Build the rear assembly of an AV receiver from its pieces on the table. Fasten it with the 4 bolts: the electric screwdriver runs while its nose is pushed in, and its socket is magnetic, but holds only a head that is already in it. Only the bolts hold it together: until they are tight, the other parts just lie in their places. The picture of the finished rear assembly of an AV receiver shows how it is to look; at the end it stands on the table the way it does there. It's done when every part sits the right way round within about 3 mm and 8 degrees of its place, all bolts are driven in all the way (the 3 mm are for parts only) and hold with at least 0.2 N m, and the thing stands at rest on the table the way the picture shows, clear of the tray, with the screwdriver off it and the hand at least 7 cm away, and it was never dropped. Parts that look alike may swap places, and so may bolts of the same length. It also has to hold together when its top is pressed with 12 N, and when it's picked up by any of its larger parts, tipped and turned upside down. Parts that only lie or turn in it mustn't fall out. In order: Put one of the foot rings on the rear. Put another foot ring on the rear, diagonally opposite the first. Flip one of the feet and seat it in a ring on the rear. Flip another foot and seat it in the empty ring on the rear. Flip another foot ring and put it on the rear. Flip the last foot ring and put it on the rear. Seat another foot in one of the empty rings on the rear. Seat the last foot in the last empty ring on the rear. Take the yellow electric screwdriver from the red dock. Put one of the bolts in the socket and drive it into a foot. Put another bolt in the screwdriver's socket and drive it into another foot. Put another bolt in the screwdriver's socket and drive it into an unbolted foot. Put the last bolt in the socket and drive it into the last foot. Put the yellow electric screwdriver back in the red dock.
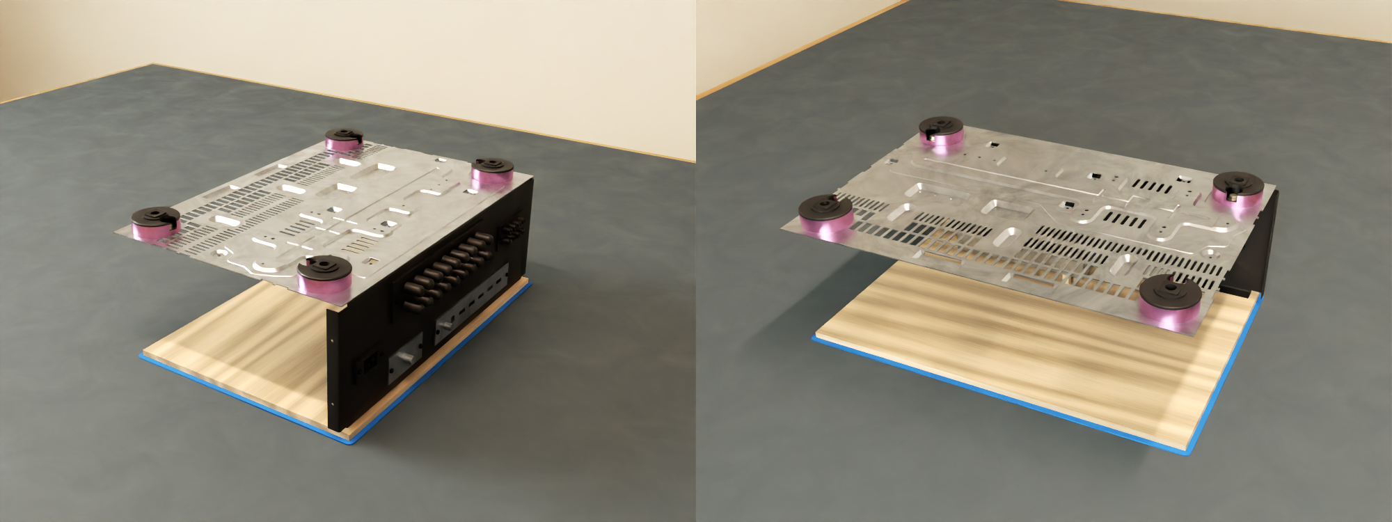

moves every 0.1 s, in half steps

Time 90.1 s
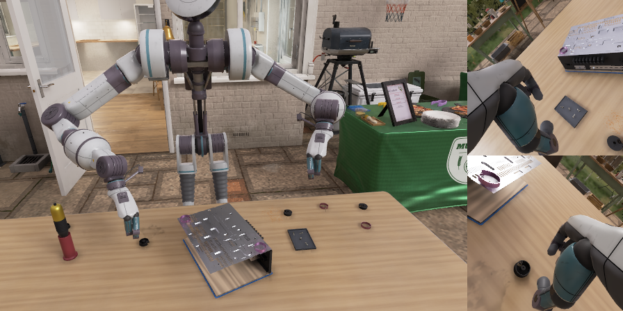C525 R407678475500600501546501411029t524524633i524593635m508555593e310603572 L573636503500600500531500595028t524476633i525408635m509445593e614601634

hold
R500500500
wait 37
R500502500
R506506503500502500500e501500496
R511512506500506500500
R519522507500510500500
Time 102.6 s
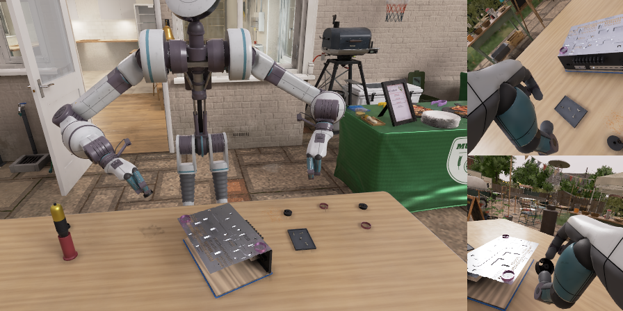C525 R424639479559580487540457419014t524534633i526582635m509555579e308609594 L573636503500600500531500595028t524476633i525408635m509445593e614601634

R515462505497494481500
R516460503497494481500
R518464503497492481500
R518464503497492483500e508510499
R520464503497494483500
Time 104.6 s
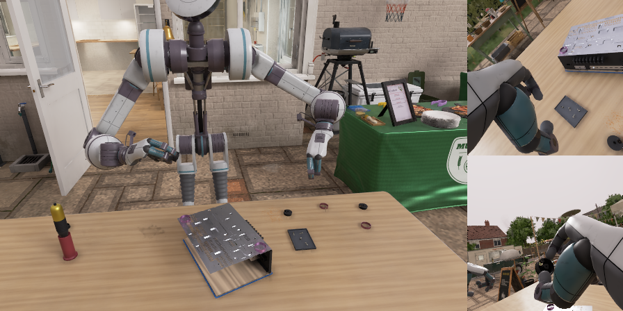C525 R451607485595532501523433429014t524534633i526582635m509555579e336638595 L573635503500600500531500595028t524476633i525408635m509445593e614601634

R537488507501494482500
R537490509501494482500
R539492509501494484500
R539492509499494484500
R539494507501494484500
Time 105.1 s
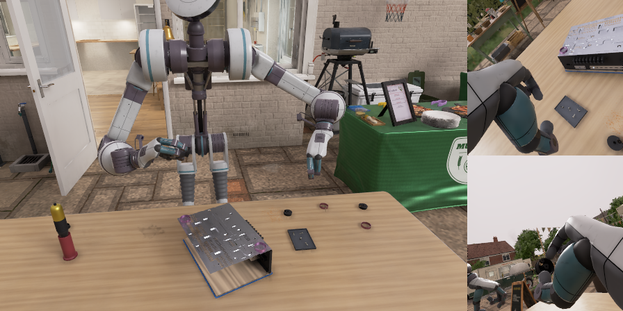C525 R461604487598518506517430430014t524534633i526582635m509555579e350647595 L573635503500600500531500595028t524476633i525408635m509445593e614601634

R541496507501494482500
R541496507501494482500e557526500
R541498507501494484500
R538498505502494486500
R532500506502494486500
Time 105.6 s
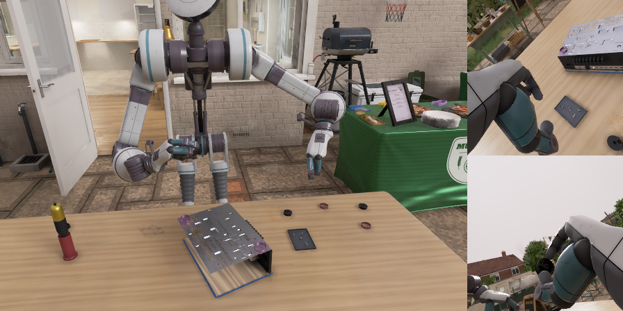C525 R471603489599504512511430430014t524534633i526582635m509555579e365653595 L573635503500600500531500595028t524476633i525408635m509445593e614601634

R524502504502496490500
R516504503501498494500
hold
R502500500
hold
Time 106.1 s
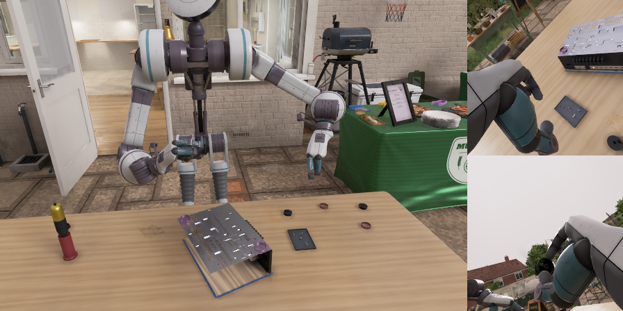C525 R474603489599500513509430430014t524534633i526582635m509555579e371655596 L573636503500600500531500595028t524476633i525408635m509445593e614601634

hold
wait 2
L496498499500500502500
L490496498499500506500
L478492496498500512500
L464488496499500520500
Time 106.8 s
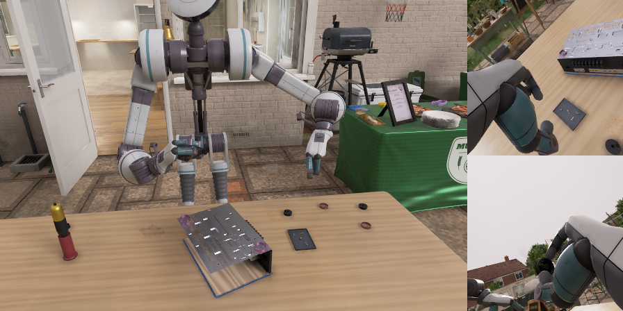C525 R474603489599500513509430430014t524534633i526582635m509555579e371655596 L571635502496600499531502595028t524476633i525408635m509445593e614603634

L450482493497500526500
L441480492496500532500
L435478491496500536500
L431478490495500538500
L431476490495500540500
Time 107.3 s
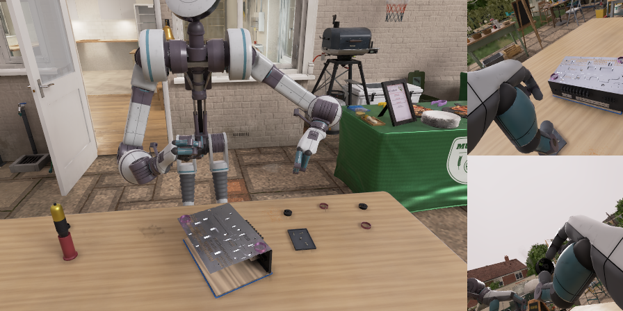C525 R474603489599500513509430430014t524534633i526582635m509555579e371655596 L555629500470595496529513595028t524476633i525408635m509445593e608611632

L431478488495500540500
L431480488495500538500
L429480489495500538500e448560493
L428480491495500538500
L429480489495500540500
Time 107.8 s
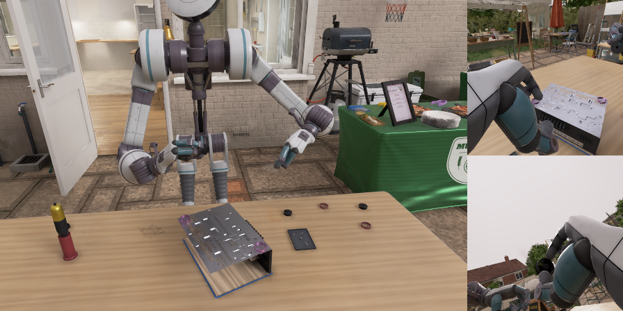C525 R474603489599500513509430430014t524534633i526582635m509555579e371655596 L536623497441580493522525594028t524476633i525408635m509445593e597625630

L429482489495500540500
L431482490495498538500
L430482492493498537500
L428482491493500537500
L427484489495500538500
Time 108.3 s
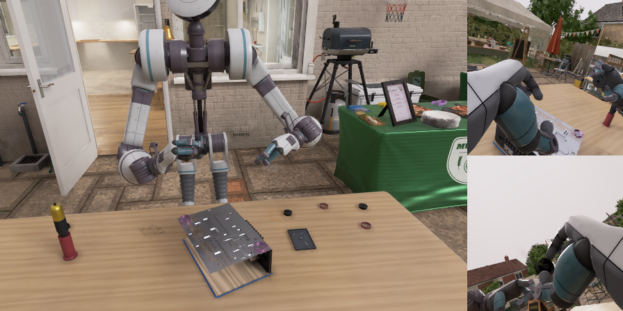C525 R474603489599500513509430430014t524534633i526582635m509555579e371655596 L517618495418557489512535593028t524476633i525408635m509445593e581638629

L427480487495500538500
L427480487495500540500
L426482491495500540500e401554495
L428482491495500538500
L426482491495500538500
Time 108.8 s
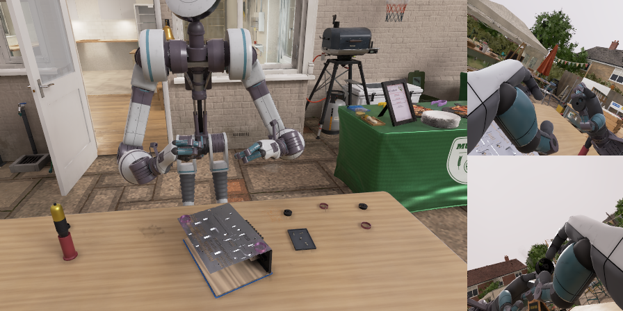C525 R474603489599500513509430430014t524534633i526582635m509555579e371655596 L498612492404527488500540592028t524476633i525408635m509445593e559651627

L431482490496498536500
L437488491496498532500
L448490493495500526500
L462492495497500518500
L480494497498500512500
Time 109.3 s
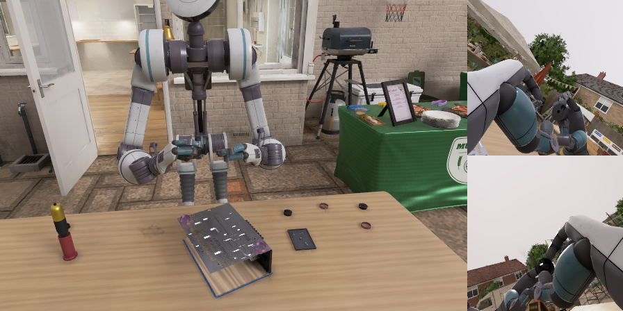C525 R474603489599500513509430430014t524534633i526582635m509555579e371655596 L484607490401502487489542590028t524476633i525408635m509445593e539658626

hold
hold
L500500500
hold
Rt500506498
hold
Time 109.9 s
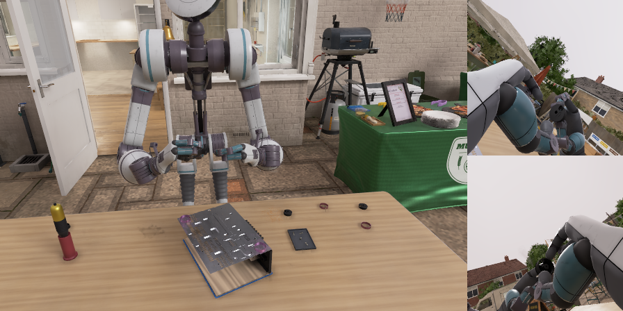C525 R474603489599500513509430430014t524534634i526582635m509555579e371655596 L483607490401500487488542590028t524476633i525408635m509445593e537659625

hold
hold
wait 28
L496500499
L492496499500502502500
L486494498499504506500e502500490
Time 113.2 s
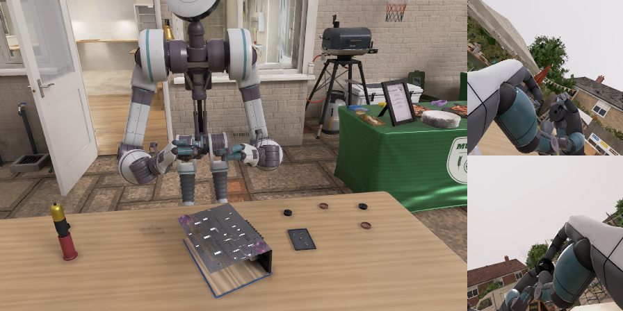C525 R474603489599500513509430430014t524534634i526581635m509555579e371655596 L482606490401499488489542590028t524476633i525408635m509445593e536659625

L480492497499506506500
L476492498501508506500e515496486
L476488498499506506500e513496486
L478492498499504504500
L480496497499502504500
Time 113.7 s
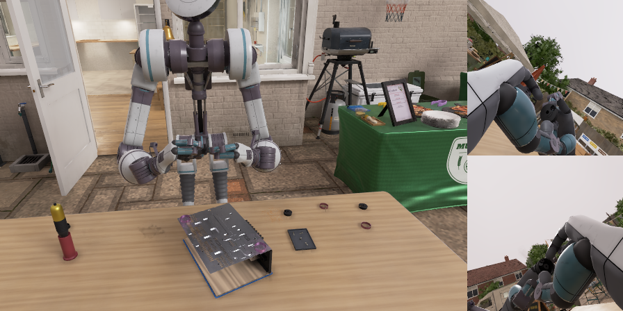C525 R474603489599500513509430430014t524534634i526581635m509555579e371655596 L477604489400494493491542590028t524476633i525408635m509445593e538658622

L482496499500502502500
L486498500
L492500501
L494500499
hold
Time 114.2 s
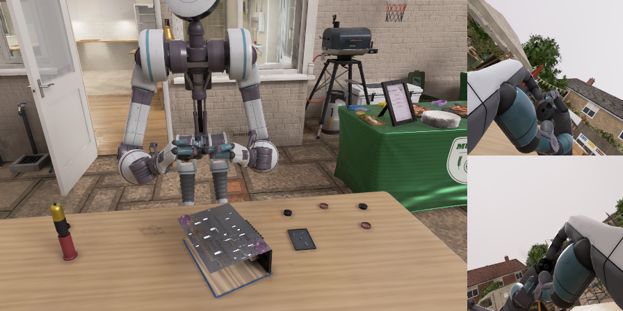C525 R474603489599500513509430430014t524534634i526581635m509555579e371655596 L473603489400493494491542590028t524476633i525408635m509445593e536659621

hold
Li500501500
Lt500496500i501504500
Lt500493500i501508500
Lt500490500i501505500
Lt500497500i500505500
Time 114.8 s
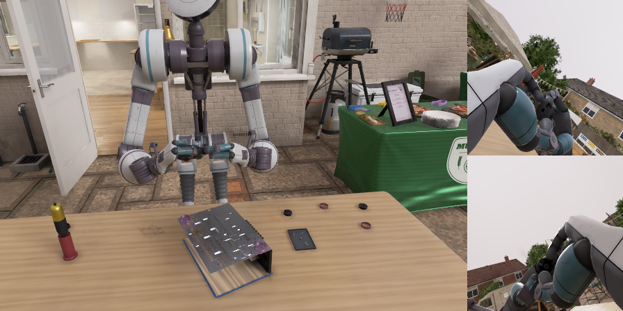C525 R474603489599500513509430430014t524534634i526582635m509555579e371655596 L473603489400493494491542590020t524470634i526415635m509445593e536659621

L500500500t500503499i500500501
Lt500502499i500502500m500500499
Lt501498499i501504499m500500496
L500500500t501493499i501507498
Li501506498m500500496
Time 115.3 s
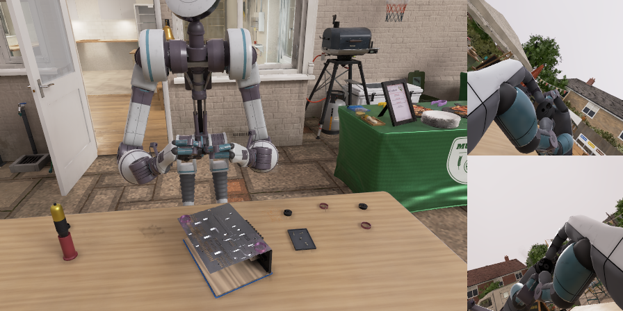C525 R474603489599500513509430430014t524534634i526581635m509555579e371655596 L473603489400493494491542590018t525470633i526418635m509445589e536659621

Lt500494499m500500496
Rt501507498 Lt500497500i500502500m500500496
Lm500500496
Lm500500498
Lt500499499
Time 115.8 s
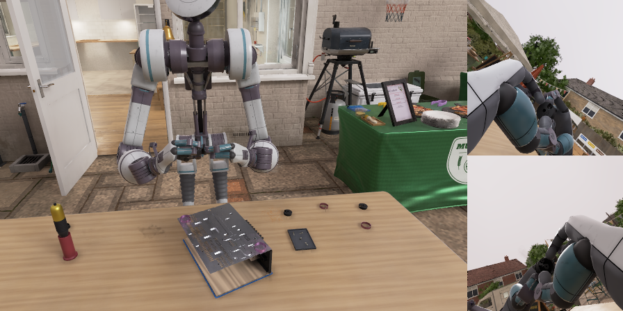C525 R473603489599500513509430430014t524534634i526582635m509555579e371655596 L474603489400493494491542590015t525468633i526419635m509445584e537659621

Rt501504499i501496499 Lm500500501
Rt500501500i500499500
Rt500499500i500501500
hold
Rt500498500i500502500
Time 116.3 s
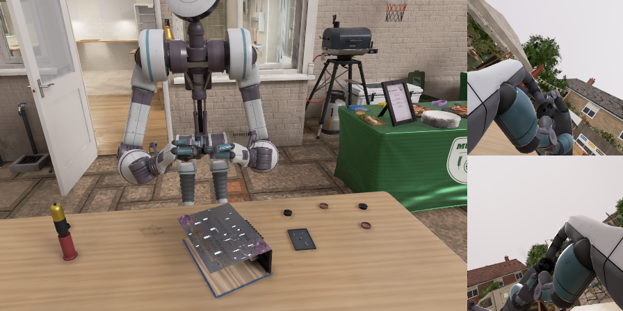C525 R474603489599500513509430430015t524533634i526582635m509555579e371655596 L474604489400493494491542590015t525468633i526419635m509445585e536659621

Rt500498500
Rt500494501i499505500 Lt500497499i501504499
Rt500492501i499509500m500499506
Rt500493500i499510500m500498509
Rt500497499i499508500m500498509
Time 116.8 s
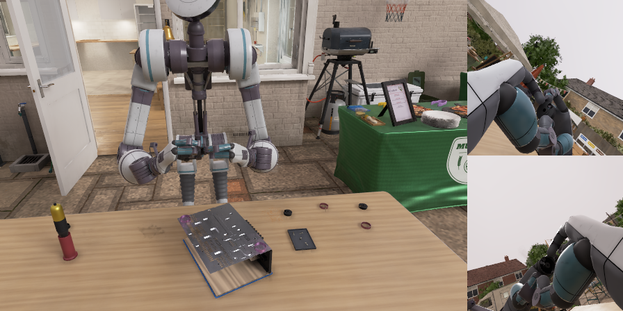C525 R474603489599500513509430430027t524525634i525591635m509554584e371655596 L473603489400493494491542590014t525467633i526419635m509445585e536659621

Ri499505500m500500507 Li500504499
Ri499500500m500501505
Ri500497500
hold
Rm500500501 Lt499499499m500500499
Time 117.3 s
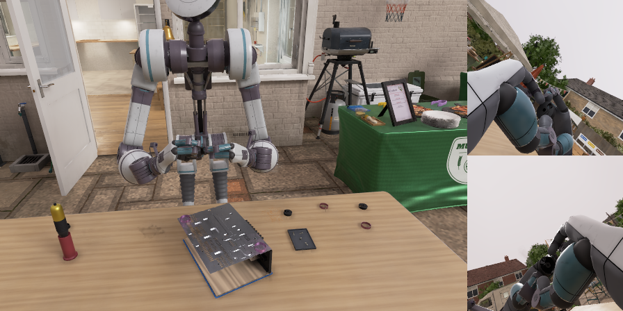C525 R474603489599500513509430430029t524524633i524593635m509554592e371655596 L473603489400493494491542590014t525466633i526419636m509445585e536659621

hold
Lm500500498
Lm500500498
Lm500500498
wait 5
R498500500 L502500500
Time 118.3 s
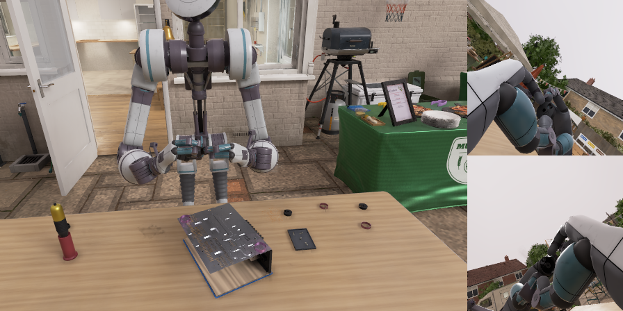C525 R474603489599500513509430430028t524524633i524592635m509554593e371655596 L473603489400493494491542590014t524466633i526419636m509445582e536659621

R494500499 L506500501
R488502498 L514502500
R478504498500500502500 L521502498500500498500
R464508500499502506500 L525500494501498494500
R445516500498504512500 L526498490501496492500
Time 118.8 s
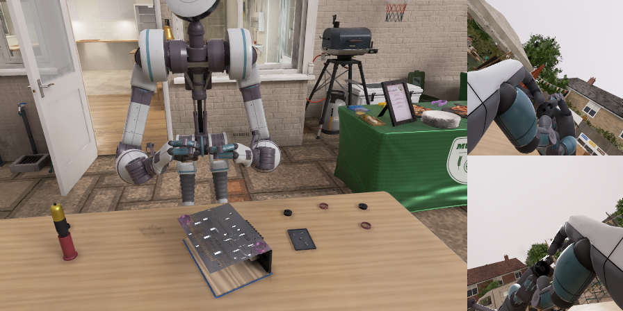C525 R470604489599502513510429430028t524524633i524592635m509554593e368655597 L477604488400495493492542590014t524466633i526419636m509445582e539658621

R430526504499504518500 L527500486502496488500
R413536507498506524500 L525498482500496486500
R407542510497506528500e403458534 L524496478501494484500
R403544509497508530500 L522498478501492484500
R403544507499508530500 L524500480503492484500
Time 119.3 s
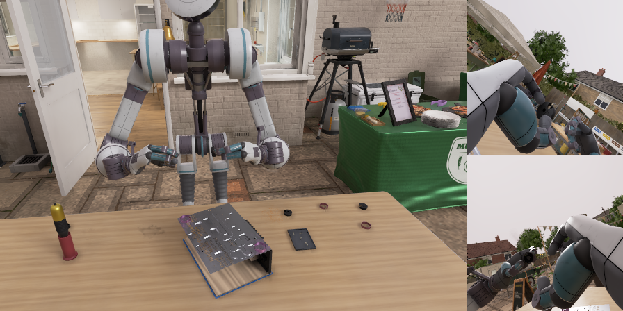C525 R449614491597522507520431430028t524524633i524592635m509554593e347646604 L484604484401507489492542590014t524466633i526419636m509445582e549655617

R401546509499508530500e410444537 L524500480503494484500
R403546509499508530500 L522500479503494484500
R403546509499508530500 L522502478501494482500
R405546508501506531500 L522502478501492482500
R403546507500506533500e427434532 L524500478503492484500t500499500
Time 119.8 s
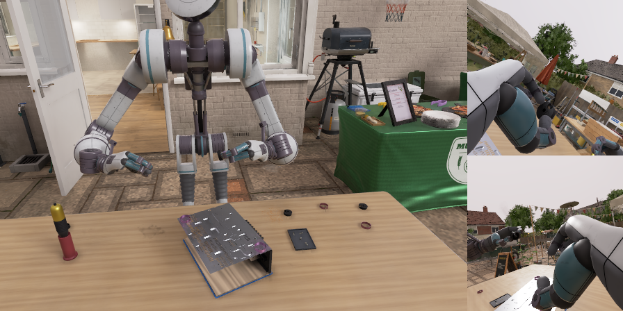C525 R424626493589546500532438429028t524524633i524592635m509554593e328632614 L489605478404521483494542591014t524466633i526419636m509445582e560650613

R403546507500508533500 L522502479503494484500
R403546507501508531500 L522502479503494484500
R407548510503508531500e444436531 L522506479503494482500
R407546508503508531500 L522508479505492485500t500500499i501503498m500500501
R405546508502508533500 L522506479503492484500m500500502
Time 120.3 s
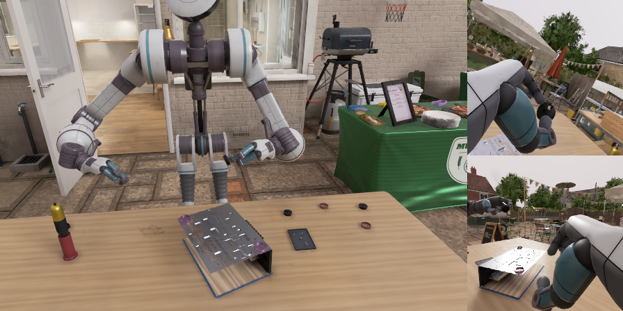C525 R399639495573568495542449425028t524524633i524592635m509554593e313617622 L495607473408534479494540592014t524467634i526419635m509445582e568646609

R404544505502508533500e456436521 L520506479503494484500i501502499m500500503
R404546505505508531500 L520508479505494483500t500498499i500503499
R406548506505508531500 L520510479505494483500m500500501
R408550506505508531500e465442514 L522510479505492483500m500500499
R408548506505508531500 L522512481505494485500t500498499
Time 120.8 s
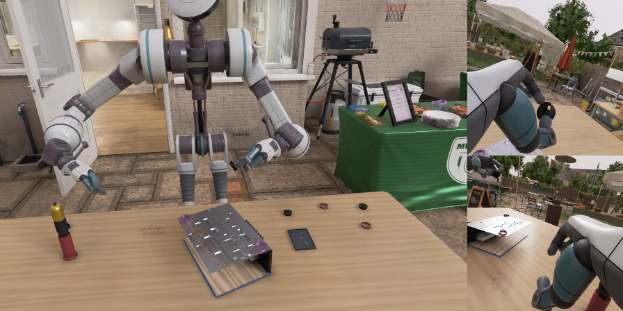C525 R374652496552585493549463421028t524524633i524592635m509554593e304603627 L501609467415548476494537593014t524467634i526419635m509445584e573642604

R408548506507508532500 L520512481505494485500
R408546506507508532500 L520510479503494482500m500500499
R405550508507508532500e475448502 L518514479505492483500m500500498
R406550506507508532500 L518514479505492485500
R404550505507510532500 L518514481505494485500t500499499
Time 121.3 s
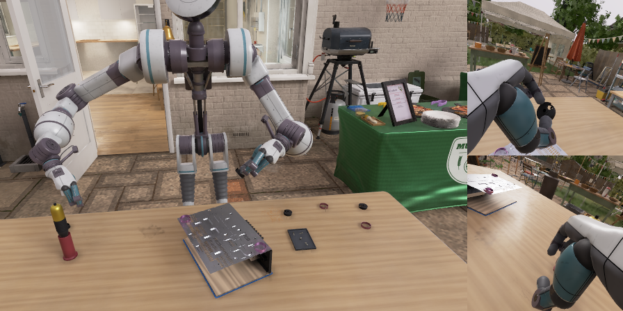C525 R350664497528596494550480416028t524524633i524592635m509554593e298591628 L506612462424559473494535594014t524467634i526419635m509445582e576639600

R407556508509510532500 L517522483507494483500
R413550507507508530500 L517516483507494483500m500500501
R422540505507506528500e482464485 L517514483505492483500
R436534505506506523500 L517520483507492483500
R455524504505504517500 L515524482507494485500m500500501
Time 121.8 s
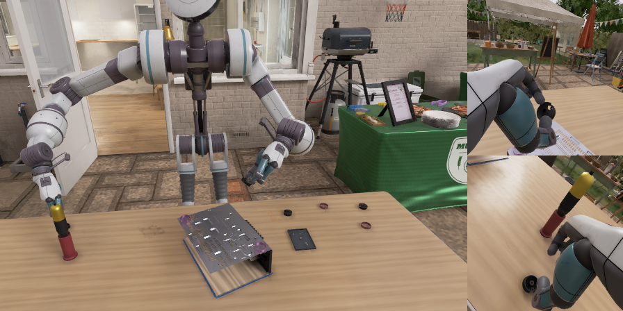C525 R328677500505600500547498412028t524524633i524592635m509554593e294583626 L511619458435571473493529595014t524467634i526419635m509445583e578638596

R474508499 L516510480505494485500
R488504500501502504500 L515522484507494485500
L513524484507492483500
R502498500500500502500 L513524484507494483500
R502500500 L513524484507494483500
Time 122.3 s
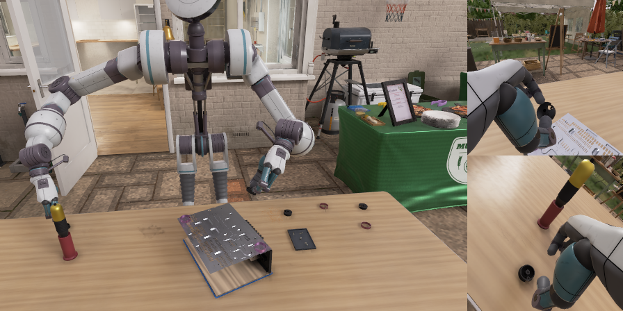C525 R324678500501600501546501411028t524524633i524592635m509554593e294582625 L514623454445579474492526596014t524467634i526419635m509445583e578636590

L513526484507494485500
L511526486507492485500
L511526486509492485500
L511524486509492483500
L510526488509494483500
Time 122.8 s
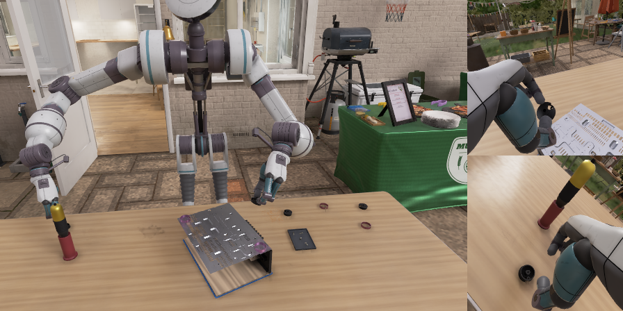C525 R324678500500600501546501411028t524524633i524592635m509554593e294582625 L518630450459588477489520597014t524467634i526419635m509445583e578635586

L510528488509494483500
L510530488509494485500
L510528488509494485500
L510530490509494485500
L508530489509492483500
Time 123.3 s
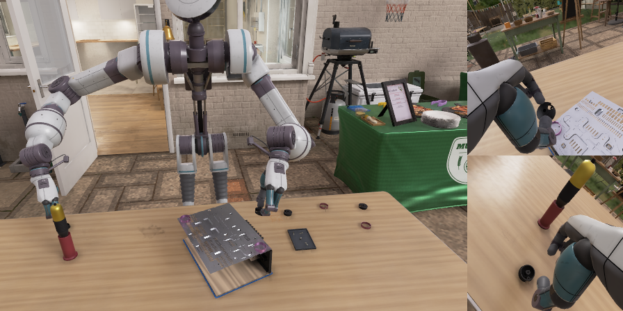C525 R324678500500600501546501411028t524524633i524592635m509554593e294582625 L521637447470594482486515598014t524467634i526419635m509445583e576634581

L506530489509492483500
L504530489509494485500
L506532489511494486500
L506532489511494486500
L506530489509494485500
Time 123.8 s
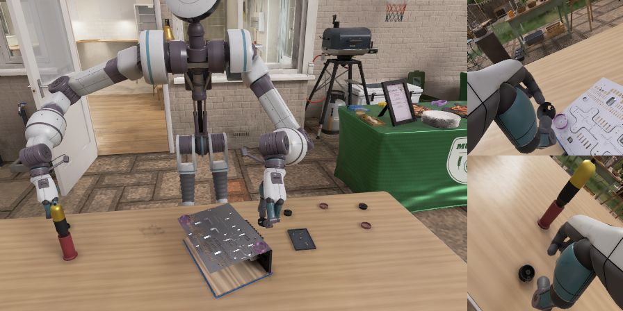C525 R324678500500600501546501411028t524524633i524592635m509554593e294582625 L524646444485598489482508598014t524467634i526419635m509445583e573633575

L506532491509492485500
L503532492511492486500
L503530492511494486500
L503528492508496487500
L505524495508496489500i500503499
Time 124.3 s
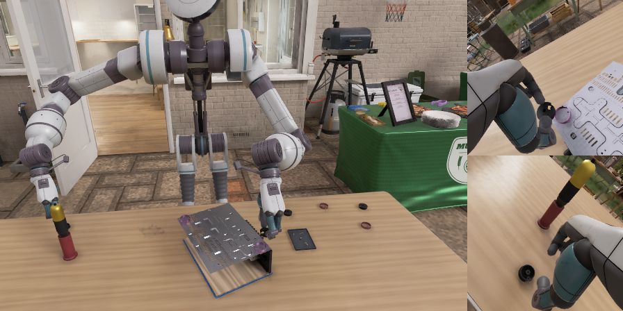C525 R324678500500600501546501411028t524524633i524592635m509554593e294582625 L525654443497600497477502597014t524467634i526419635m509445583e570633570

L503516496505496493500
L500508498
L500504498500498498500
L500500500500500498500
hold
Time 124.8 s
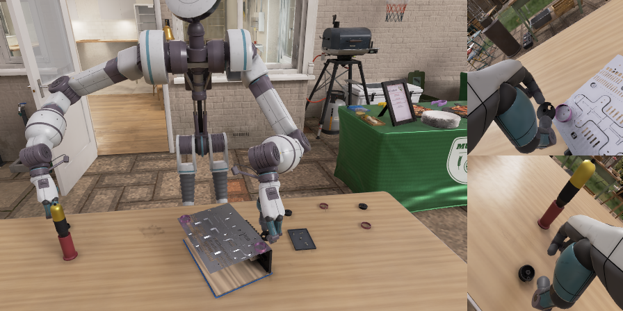C525 R324678500500600501546501411028t524524633i524592635m509554593e294582625 L526656442500600499475501597014t524467634i526419635m509445583e568633568

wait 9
Li500502499
hold
hold
hold
hold
Li500503499
Lm500500499
Lt499498499
hold
hold
Lt500499499
Lm500500501
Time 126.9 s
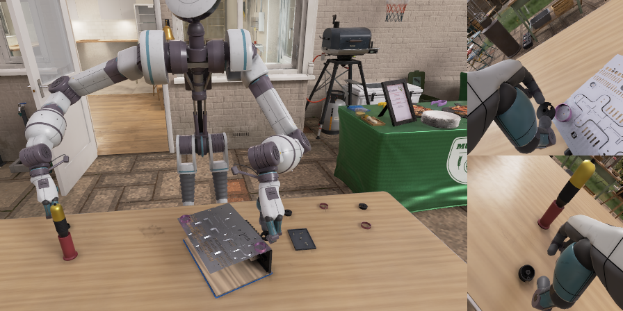C525 R324678500500600501546501411028t524524633i524592635m509554593e294582625 L526656442501600499475501597014t524467634i526419635m509445582e568633568

Li500502499
L498502500500500502500t500500499m500500502
L496502497499500504500m500500502
L492506497499498506500m500500502
L489506494498498510500m500500502
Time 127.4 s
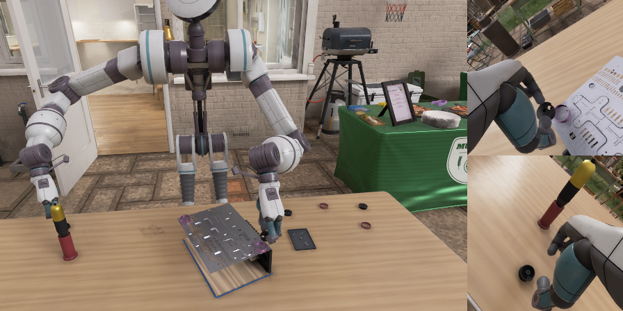C525 R324678500500600501546501411028t524524633i524592635m509554593e294582625 L525657442498600499475501597014t524467633i526419635m509445585e568633568

L485510493496498511500
L487512494496498513500i500501500
L487516496495498515500m500500501
L490518496495500515500
L492518497496500511500
